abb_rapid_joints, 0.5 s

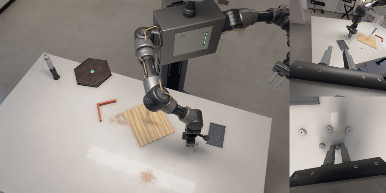R joints 89 11 -123 82 -56 3 -86, 544 -132 20, 0 0 -100, 93 -37 0, 18. L joints -35 77 32 117 -34 32 -118, 439 387 273, 47 -81 -35, -86 -50 0, 33. Torso joints 733. Base. Camera 1056 -507 1402, -54 13 -83, 27 96 -3
T_ROB_R: MoveAbsJ [88.5,10.7,-123.3,81.8,-56.4,3.2,-85.5], vmax, fine, tool0;
T_ROB_R: g_MoveTo 17.8;
T_ROB_L: MoveAbsJ [-34.8,77.2,32.0,116.7,-34.0,31.8,-118.0], vmax, fine, tool0;
T_ROB_L: g_MoveTo 32.6;
Set_torso [733.1];
Set_base [0.0,0.0,0.0];

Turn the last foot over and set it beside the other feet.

T_ROB_R: MoveAbsJ [87.9,10.8,-123.6,81.2,-55.9,3.0,-86.1], vmax, fine, tool0;
T_ROB_R: g_MoveTo 15.1;
T_ROB_L: MoveAbsJ [-34.8,77.2,31.9,116.7,-34.0,31.8,-117.9], vmax, fine, tool0;
